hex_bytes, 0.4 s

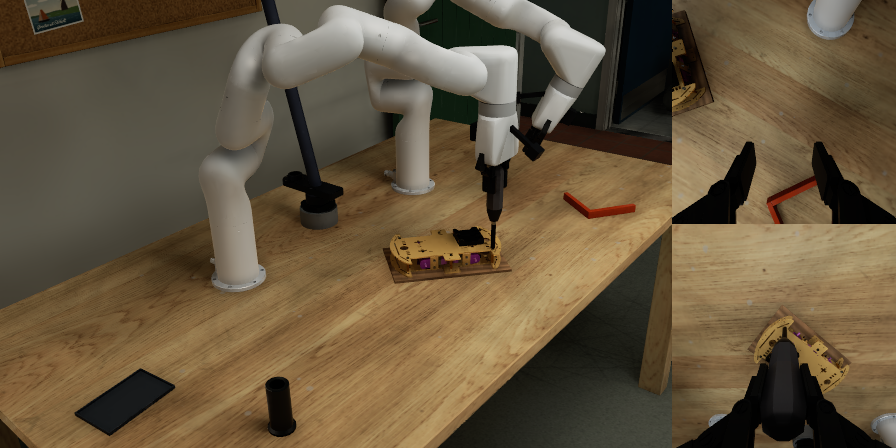R 309 599 1421, 1 100 1, -71 2 -71, 33. L 461 625 1711, -44 89 10, 23 0 97, 60. Camera 815, -3 44 90, 100 6 0

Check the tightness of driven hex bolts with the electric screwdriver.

800800800800800800FFF800800800800800800542
